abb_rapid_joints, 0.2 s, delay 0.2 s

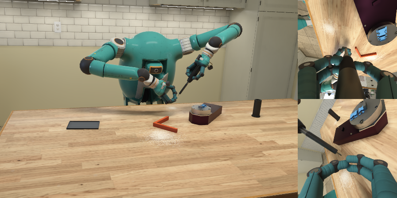R joints 86 59 -67 110 105 -36 105, 468 36 90, 0 82 -57, 63 -44 -64, 0, tips 0 -5 128, 12 5 129, -12 5 130. L joints 137 82 -107 116 -49 47 55, 474 112 201, 6 -57 -82, 98 18 -5, 19, tips 0 20 129, 12 -17 130, -12 -14 130. Torso joints 386. Base. Camera 1915 -524 527, -92 26 -28, 26 97 4
T_ROB_R: MoveAbsJ [86.4,58.9,-66.5,110.0,105.5,-35.7,105.0], vmax, fine, tool0;
T_ROB_R: g_MoveTo 0.0;
T_ROB_R: Set_thumb [0.0,-5.1,128.0];
T_ROB_R: Set_index [11.5,5.2,129.3];
T_ROB_R: Set_middle [-11.5,5.2,129.6];
T_ROB_L: MoveAbsJ [137.2,82.5,-107.2,115.5,-49.1,47.2,55.1], vmax, fine, tool0;
T_ROB_L: g_MoveTo 18.9;
T_ROB_L: Set_thumb [0.0,20.3,129.0];
T_ROB_L: Set_index [11.5,-17.2,130.0];
T_ROB_L: Set_middle [-11.5,-14.1,130.1];
Set_torso [386.3];
Set_base [0.0,0.0,0.0];

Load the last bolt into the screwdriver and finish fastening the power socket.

T_ROB_R: MoveAbsJ [86.0,62.8,-64.4,111.9,108.1,-38.2,102.8], vmax, fine, tool0;
T_ROB_R: g_MoveTo 9.9;
T_ROB_R: Set_thumb [0.0,-14.4,129.1];
T_ROB_R: Set_index [11.5,13.3,130.4];
T_ROB_R: Set_middle [-11.5,13.4,130.6];
T_ROB_L: MoveAbsJ [140.4,78.1,-107.3,108.7,-50.7,55.4,56.8], vmax, fine, tool0;
T_ROB_L: g_MoveTo 4.0;
T_ROB_L: Set_thumb [0.0,7.1,122.5];
T_ROB_L: Set_index [11.5,-2.3,121.2];
T_ROB_L: Set_middle [-11.5,-6.3,126.5];
